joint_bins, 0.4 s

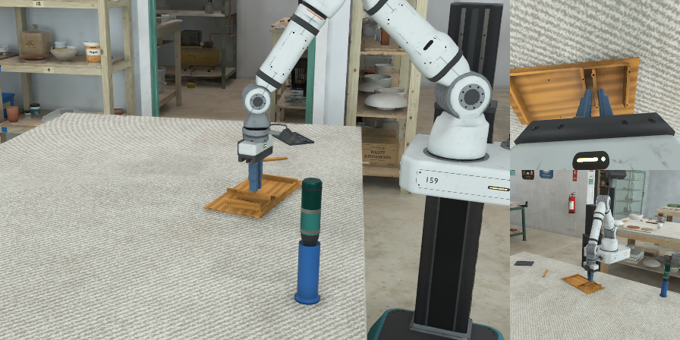R joints 63 41 107 0 32 -151, 293 -465 812, 0 0 -100, 100 -5 0, 12. Torso joints 480. Base. Camera 1741 105 1335, -89 -35 -30, -37 93 1

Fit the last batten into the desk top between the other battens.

132 121 130 128 132 135 29 128 128 128 128
